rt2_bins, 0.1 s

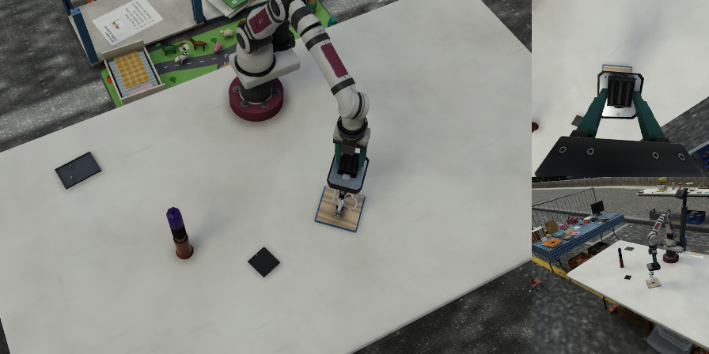R 434 57 224, 0 9 -100, 69 72 7, 47. Camera 1059 -482 1519, -45 22 -87, 45 90 -1

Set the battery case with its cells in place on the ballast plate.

0 129 127 128 128 128 128 138
